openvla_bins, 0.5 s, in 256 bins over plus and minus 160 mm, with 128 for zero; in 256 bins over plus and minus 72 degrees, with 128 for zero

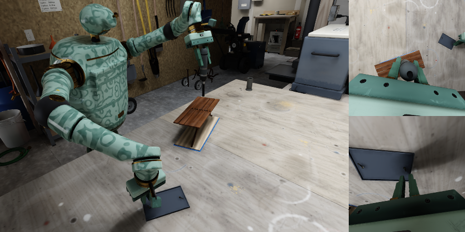R -93 272 676, -10 75 66, -80 33 -49, 11. L 128 -226 866, 27 95 14, -84 30 -44, 31. Base. Camera 601, -6 -87 -48

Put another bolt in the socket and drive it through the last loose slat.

131 143 136 136 125 134 40 128 128 128 128 128 128 0 128 128 128
